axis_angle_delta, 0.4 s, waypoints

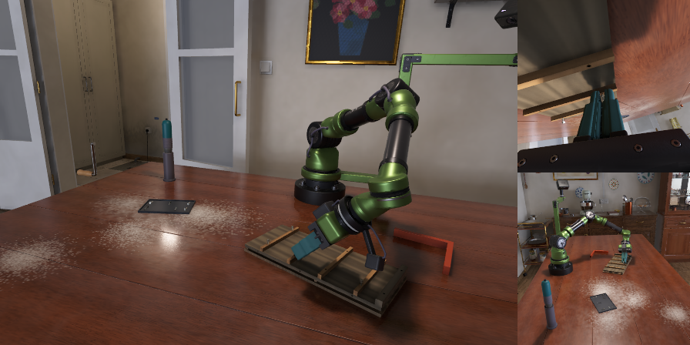R 458 28 46, -17 -66 -73, 92 -38 12, 6. Camera 1030 119 371, -91 -30 -27, -32 95 3

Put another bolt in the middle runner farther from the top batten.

position: 0.0 0.0 -0.3; gripper: 0.0
